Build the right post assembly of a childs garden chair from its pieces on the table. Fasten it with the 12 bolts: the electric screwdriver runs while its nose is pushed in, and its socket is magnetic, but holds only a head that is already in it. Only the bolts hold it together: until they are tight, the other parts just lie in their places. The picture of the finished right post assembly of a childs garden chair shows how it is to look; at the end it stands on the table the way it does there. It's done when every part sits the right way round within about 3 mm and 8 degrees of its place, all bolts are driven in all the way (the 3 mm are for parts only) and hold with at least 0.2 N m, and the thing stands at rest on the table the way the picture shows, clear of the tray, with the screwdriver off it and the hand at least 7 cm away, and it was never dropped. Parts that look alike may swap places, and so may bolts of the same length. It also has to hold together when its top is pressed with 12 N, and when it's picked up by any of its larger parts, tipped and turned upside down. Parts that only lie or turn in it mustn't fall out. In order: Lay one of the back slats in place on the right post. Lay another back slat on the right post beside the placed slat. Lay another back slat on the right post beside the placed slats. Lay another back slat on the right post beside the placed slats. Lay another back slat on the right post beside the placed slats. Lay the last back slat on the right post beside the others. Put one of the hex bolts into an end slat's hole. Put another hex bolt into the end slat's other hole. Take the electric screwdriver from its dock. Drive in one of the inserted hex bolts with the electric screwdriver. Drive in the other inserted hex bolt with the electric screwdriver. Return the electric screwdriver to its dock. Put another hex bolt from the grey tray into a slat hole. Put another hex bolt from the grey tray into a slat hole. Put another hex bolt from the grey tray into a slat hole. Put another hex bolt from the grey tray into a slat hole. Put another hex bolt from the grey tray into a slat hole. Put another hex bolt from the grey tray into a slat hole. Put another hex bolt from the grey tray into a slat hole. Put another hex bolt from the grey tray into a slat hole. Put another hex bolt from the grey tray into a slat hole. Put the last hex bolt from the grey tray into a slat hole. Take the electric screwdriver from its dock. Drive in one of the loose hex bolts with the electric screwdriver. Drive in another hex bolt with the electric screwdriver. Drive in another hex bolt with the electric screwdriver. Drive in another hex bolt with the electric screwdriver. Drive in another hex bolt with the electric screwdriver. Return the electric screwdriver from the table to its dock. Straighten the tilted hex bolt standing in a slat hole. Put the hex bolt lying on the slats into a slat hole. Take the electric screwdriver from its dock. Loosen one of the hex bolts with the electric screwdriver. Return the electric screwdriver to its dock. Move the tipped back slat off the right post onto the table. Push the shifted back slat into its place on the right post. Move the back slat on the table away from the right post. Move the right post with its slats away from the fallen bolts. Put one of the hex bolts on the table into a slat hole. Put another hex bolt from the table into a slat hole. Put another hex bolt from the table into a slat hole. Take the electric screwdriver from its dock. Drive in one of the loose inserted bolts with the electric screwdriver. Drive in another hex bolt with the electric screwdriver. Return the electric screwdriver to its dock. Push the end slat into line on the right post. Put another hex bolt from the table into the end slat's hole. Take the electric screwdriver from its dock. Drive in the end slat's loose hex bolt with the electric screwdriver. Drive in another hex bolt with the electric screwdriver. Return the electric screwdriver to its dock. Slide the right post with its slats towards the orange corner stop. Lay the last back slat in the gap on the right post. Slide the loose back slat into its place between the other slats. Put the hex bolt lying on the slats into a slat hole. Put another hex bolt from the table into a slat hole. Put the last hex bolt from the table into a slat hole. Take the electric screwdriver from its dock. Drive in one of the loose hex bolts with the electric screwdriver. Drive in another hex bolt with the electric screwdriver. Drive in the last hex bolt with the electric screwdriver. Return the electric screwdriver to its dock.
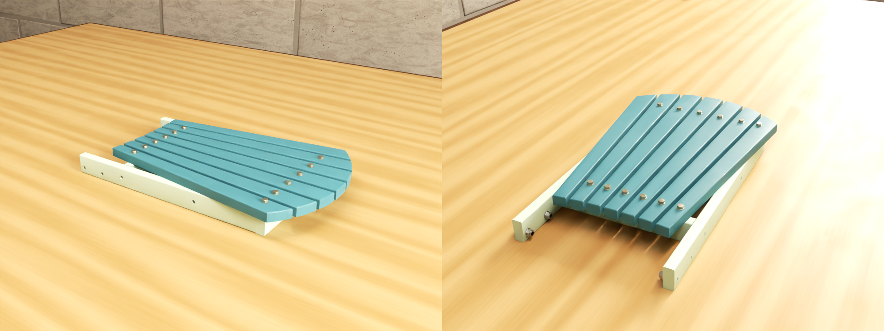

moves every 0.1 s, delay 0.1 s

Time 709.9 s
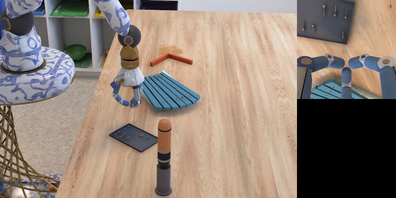C529 R485710615500600499450501586009t500488633i511506633m489506633e437582621

R495520487e509511493
R497517493499500500500
R499512497
hold
R500501499
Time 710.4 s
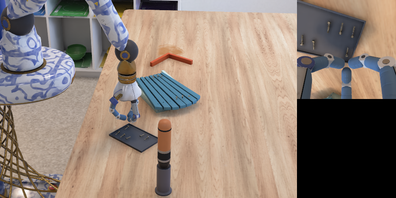C529 R483719608500600499445500583009t500488633i511506633m489506633e440588616

hold
hold
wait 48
R500500500501500500500
R500503500503504501500
R500506499506508503500
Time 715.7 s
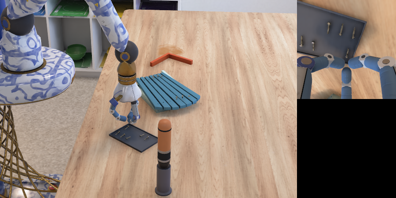C529 R483719608500600500445500584009t500488633i511506633m489506633e440588616

R500508500507509504500
R500508500507509505500
R500510500505507504500
R500511500504506503500
R500510500
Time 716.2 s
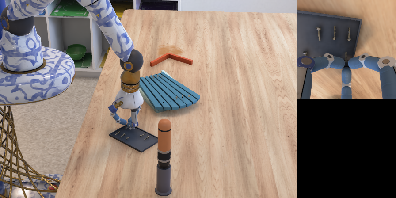C529 R483724608493599511460487591009t500488633i511506633m489506633e443595609

R499508500
R500504500
hold
Rt500503500i498499500m502499500
Rt500505501i496498501m504498501
hold
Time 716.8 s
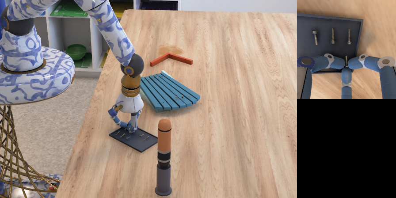C529 R483726608492599512461486591005t500490632i509505632m490506632e443597608

Rt500505501i497498501m504498501
Rt500501499i499499499m501499499
Rt500502497i496497496m504497496
Rm504497495
hold
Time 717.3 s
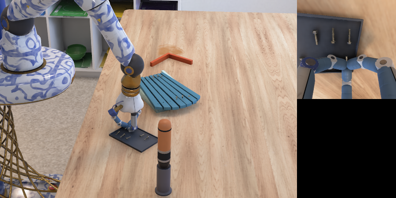C529 R483726608492599512461486591001t500492632i507505632m493505632e443597608

Rt500503498
Ri495497496
Rt500504497i494497495m505497497
Rt500505497i493496495
hold
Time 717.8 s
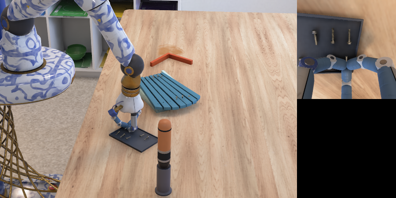C529 R483726608492599512461486591001t500492632i507504632m493504631e444597608

hold
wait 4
R500499500t500504497i494496495
R500492500i494497495m504498497
R501484501m504498498
R502475502t500503498i495497496
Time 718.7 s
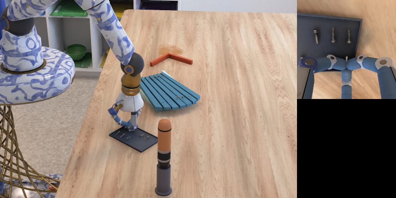C529 R483723608492599512461486591001t500492632i507504632m493504632e442594609

R505470505
R510466511
R515469519500504501500
R520478525498515501500m503499498
R524488528496525501500
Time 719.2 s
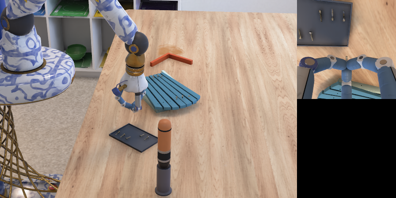C529 R489708616493599511469487594001t500492632i507504632m493504632e439586617

R525495528495529501500
R524499528494530501500
R524501528495530500500
R524501529495531499500
R524500528495531499500
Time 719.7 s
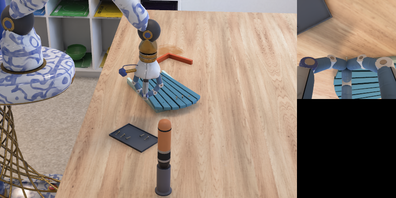C529 R501707631497600504523496597001t500492632i507504632m493505632e447586633

R524500528495531499500
R524500529496531498500m503499499
R524499529496531497500
R524499528496531497500
R523499528496531497500
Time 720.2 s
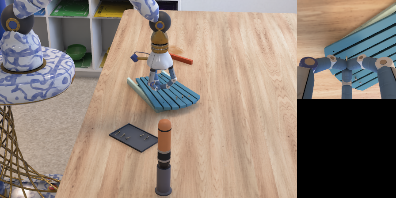C529 R512707645500600498567501574001t500492632i507504632m493505632e452588647

R523500528496530496500
R524500528497531495500
R524501528497531495500
R524501527497530495500m502498499
R522503527498527495500
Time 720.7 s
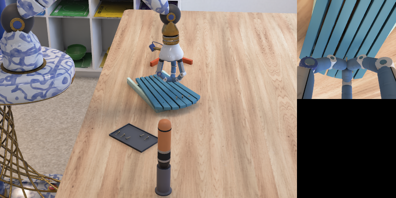C529 R524707660504600491596498528001t500492632i507504632m493505632e456594664

R520506524498522495500
R516510519499512497500
R512513514
R507515508
R504513505
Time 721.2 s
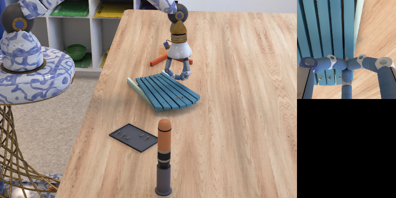C529 R532713670506599488600494503001t500492632i507504632m493505632e460605675

Ri495497495
R500502500
R500500500500500499500
R500500500
hold
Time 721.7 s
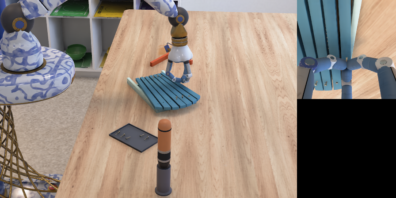C529 R532715671507599488600493503001t500492632i507504632m493505632e460607675

hold
hold
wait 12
R498501499t500504497i493496494m504497497
R494504497500499501500
R492506497m505496497
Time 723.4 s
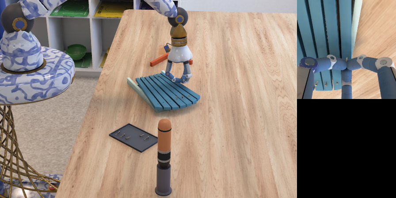C529 R531716671507599488600494503001t500492632i507504632m493505632e460606675

R494506497500499500500
R496504498t500505497
R498503499i492496494
R499502500
R500502500
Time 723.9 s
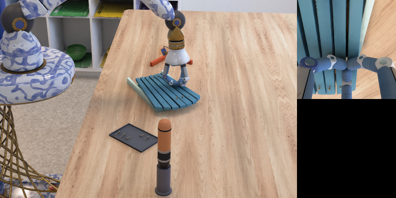C529 R529718670507599488600494504001t500492632i507504632m493505632e460606675

Rt500502498i496498497m502498498
Rt500500499i500500499m501500500
Rt500499500i501501500m499501500
Rt500498500i502501500m498501500
Rt500497500i502501500m497501500
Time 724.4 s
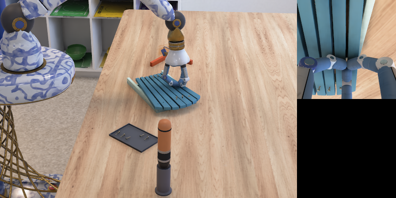C529 R530718670507599488600494504002t500491632i508505632m492505632e460606675

Rt500495500i504502500m496502500
hold
hold
hold
hold
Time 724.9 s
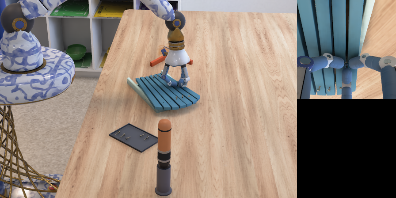C529 R530718670507599488600494504011t500486632i512507632m488507632e460606675

R500500500504500502500
R500501501510500506500
R500501500512493507500
R500501500507480504500
R499499500503470501500e502500490
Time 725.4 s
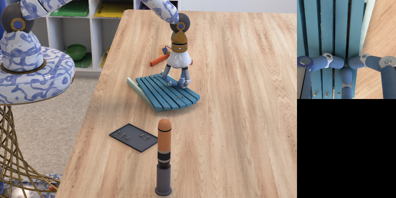C529 R529719670500600499599501516012t500486632i512507632m488507632e463608666

R500499500501466500500
R500500499500483500500
R500500500500515500500
R500500501500538500500
R500500501500546500500
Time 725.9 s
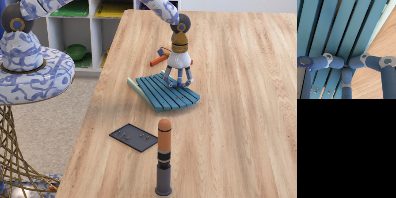C529 R529719670499600500596500527012t500486632i512507632m488507632e464608666

R500500500500547500500
R500499500500547500500
R500499500500525500500
R500500499500488500500
R500500499500467500500
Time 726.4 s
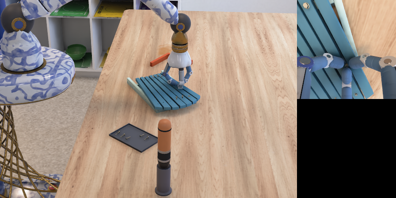C529 R529718670499600500594501465012t500486632i512507632m488507632e463609671

R500500500500469500500
R500500500500481500500
R500500500500492500500
R500499500500498500500
hold
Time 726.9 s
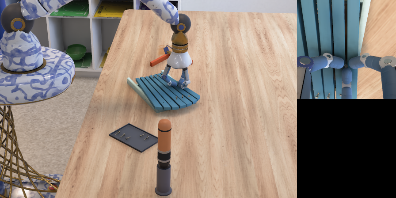C529 R529719670499600500600501502012t500486632i512507632m488507632e463608668

Rt500503500i498499500m502499500
Rt500505500i496498500m504497500
hold
Rt500504500i496498500m504497500
Rt500504500i496498500m504498500
Rt500504500i496497500m504498500
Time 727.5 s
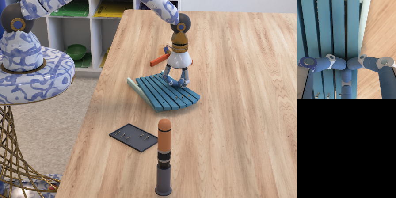C529 R529718670499600500600501502001t500492632i508505632m492504633e463608668

Rt500500499i500499500m501500500
R500501500t500502498i497498497m504498497
Rt500503497i495497495m505497495
R500498500
R500495500t500505497m506497496
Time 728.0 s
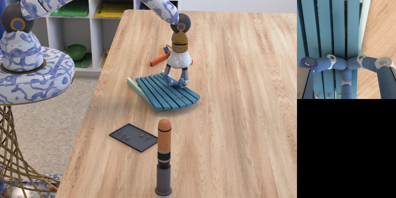C529 R529718670499600500600501502001t500492633i507504633m493504633e463608668

R500491500i494497495m506496495
R500489500t500506496i493496495m507496495
R500488499
R499488499
R498488495
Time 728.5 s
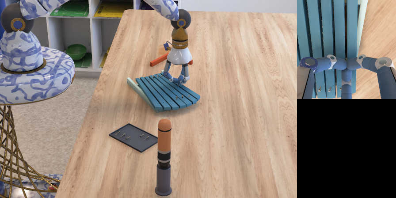C529 R529714670499600500600501502000t500492633i507504632m493504633e462606668

R497489490500501500500
R494494480500502501500
R492498473500503501500
R490500468500504500500
R489500465500505500500
